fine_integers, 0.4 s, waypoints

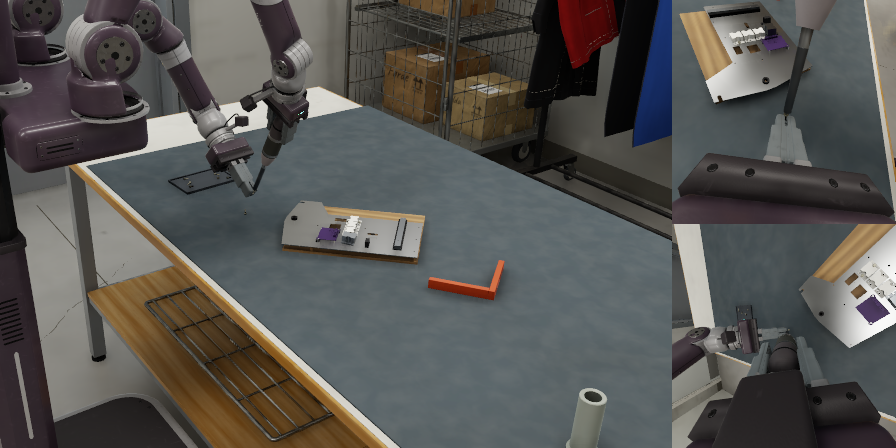R 459 -108 238, 20 49 -85, 19 -87 -46, 36. L 441 -4 66, 8 -75 -65, -99 -12 0, 2. Base. Camera -435 -1485 845, 54 71 -45, 80 -60 2
45925,-10818,23849,-26115,-1834,-3333,3611,44062,-436,6597,18249,-16208,8299,173,0,0,0

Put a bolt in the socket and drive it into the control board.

45885,-10687,23685,-26088,-1819,-3332,2673,44056,-428,6601,18249,-16210,8300,0,-4,21,0
